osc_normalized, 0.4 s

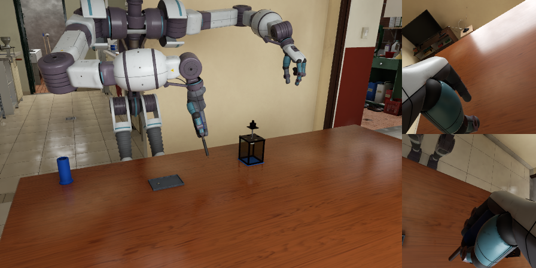R 625 117 156, 49 5 -87, -79 44 -42, 16, tips 21 38 153, 34 75 154, 9 74 155. L 476 648 294, 0 0 -100, -98 -18 0, 19, tips 21 -31 153, 23 -85 155, 8 -54 93. Base. Camera 1620 -302 522, -87 36 -33, 39 92 0

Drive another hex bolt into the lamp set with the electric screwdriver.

[0.117, 0.492, 0.222, 0.150, 0.415, -0.481, 0.97, 0.000, 0.000, 0.000, 0.000, 0.000, 0.000, 0.000, 0.000, 0.000, 0.000, 0.000, 0.000, 0.000, 0.000, 0.000, 0.69, 0.000, 0.000, 0.000, 0.000, 0.000, 0.000, 0.000, 0.000, 0.000, 0.000, 0.000, 0.000]
